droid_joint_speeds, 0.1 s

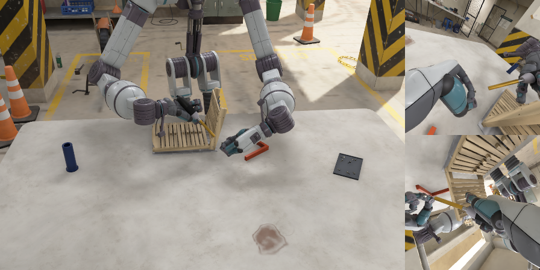R joints 8 36 -2 101 -59 91 -31, 493 -203 236, 35 89 29, -70 46 -54, 0, tips 85 117 98, 31 59 101, 7 50 88. L joints 40 5 -35 68 80 -74 -5, 592 -178 81, -67 -50 -54, -64 76 10, 0, tips 24 -49 133, 28 -65 135, 9 -55 84. Torso joints 561. Base. Camera 1711 -815 966, -75 37 -54, 44 90 0

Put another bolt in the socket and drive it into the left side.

[0.00, 0.00, 0.00, -0.01, 0.00, 0.00, 0.00, 1.00, 0.000, 0.000, 0.000, 0.000, 0.000, 0.000, 0.000, 0.000, 0.000, -0.05, -0.01, -0.03, 0.15, -0.06, 0.02, 0.13, 1.00, 0.000, 0.000, 0.000, 0.000, 0.000, 0.000, 0.000, 0.000, 0.000, 0.000, 0.000, 0.000, 0.00]
